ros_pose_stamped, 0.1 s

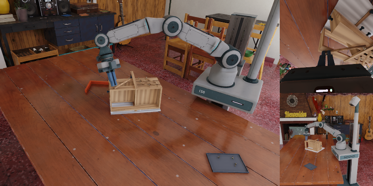R 533 -437 174, 13 41 -90, -98 20 -5, 6. Base. Camera 1234 162 679, -73 -45 -52, -55 83 4
pose: {position: {x: 0.5328, y: -0.4366, z: 0.1743}, orientation: {x: -0.622, y: 0.752, z: 0.121, w: 0.184}}
gripper: {position: 0.0062}
base: {forward: 0.0000, left: 0.0000, turn_left: 0.000}

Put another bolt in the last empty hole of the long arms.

pose: {position: {x: 0.5329, y: -0.4367, z: 0.1726}, orientation: {x: -0.622, y: 0.752, z: 0.122, w: 0.184}}
gripper: {position: 0.0047}
